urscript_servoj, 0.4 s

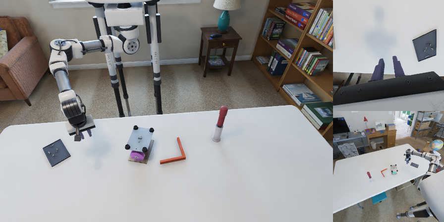R joints 63 101 -104 90 -78 90 2, 718 -213 131, -21 -8 -97, 36 -93 0, 24. Torso joints 648. Base. Camera 1349 125 851, -72 6 -69, 9 100 -1
servoj([1.1068, 1.7574, -1.8167, 1.5627, -1.3675, 1.5622, 0.0399])
rq_move(199)
set_torso([0.648])
set_base([0.000, 0.000, 0.0000])

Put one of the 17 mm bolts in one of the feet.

servoj([1.2409, 1.6836, -1.8478, 1.4670, -1.4186, 1.4299, 0.0344])
